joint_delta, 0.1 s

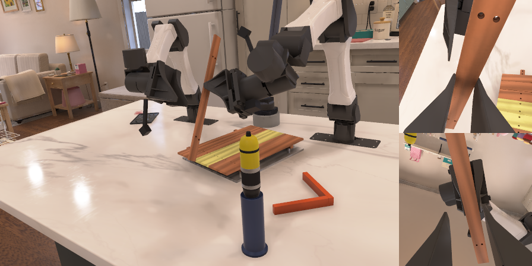R joints 20 24 102 -37 20 -29, 492 17 214, 0 100 1, -87 0 -50, 39. L joints 3 18 91 35 24 97, 467 102 252, 18 -93 -33, -87 1 -49, 23. Camera 1110 585 411, -73 -60 -32, -61 79 -10

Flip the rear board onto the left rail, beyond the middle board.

L521500515453502542497
